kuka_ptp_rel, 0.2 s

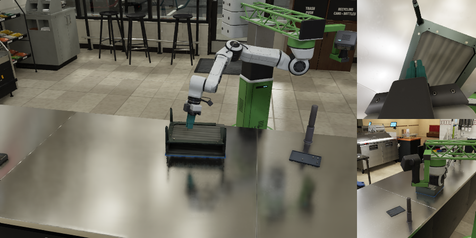R joints 115 103 -111 83 99 -58 48, 419 -667 156, 11 -22 -97, -99 -14 -9, 6. Torso joints 355. Base. Camera 1852 -1168 965, -85 26 -45, 30 95 -1

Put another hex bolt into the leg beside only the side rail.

PTP_REL {A1 -1.72, A2 -2.76, A3 -1.84, A4 -7.17, A5 -4.11, A6 4.48, A7 1.57}
GRIP(0.0)
